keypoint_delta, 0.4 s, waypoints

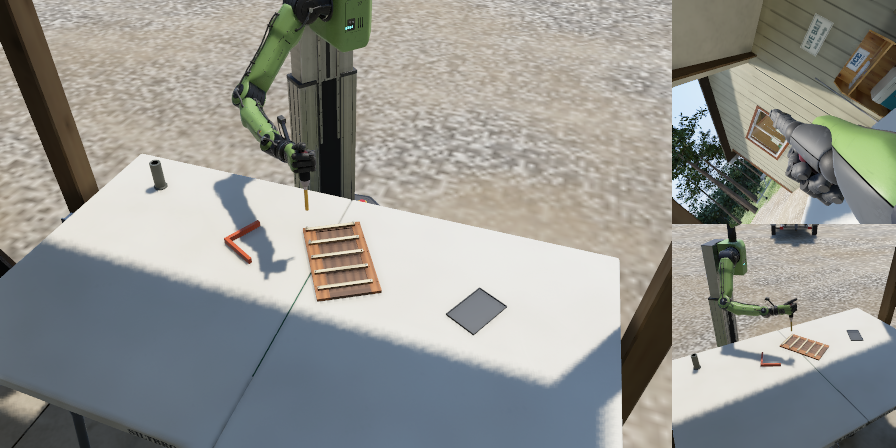R -36 850 1277, 95 -14 -27, -29 -14 -95, 0, tips 66 95 80, 22 36 66, 5 32 60, -11 31 61. Base. Camera 1197, -1 65 76, 100 1 0

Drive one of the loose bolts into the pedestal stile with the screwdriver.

R496499499500502500500502500t498501500i500503495m500504496r500503496 B499500513
